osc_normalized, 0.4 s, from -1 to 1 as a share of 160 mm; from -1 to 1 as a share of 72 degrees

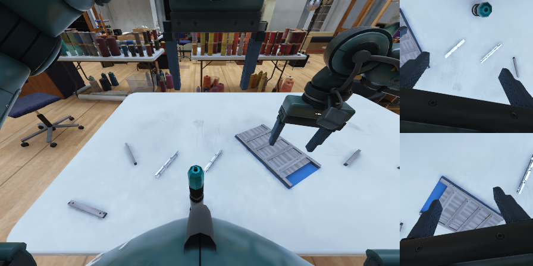R 355 -239 225, 0 1 -100, 23 97 1, 81. L 352 -19 387, 0 0 -100, 0 100 0, 110. Base. Head 0 42. Camera 113 0 479, 74 0 -67, 0 -100 0

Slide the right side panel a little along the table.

[0.343, -0.244, -0.334, -0.004, 0.000, -0.281, 0.27, 0.000, 0.000, 0.000, 0.000, 0.000, 0.000, -1.00, 0.000, 0.000, 0.000, 0.000, 0.000]
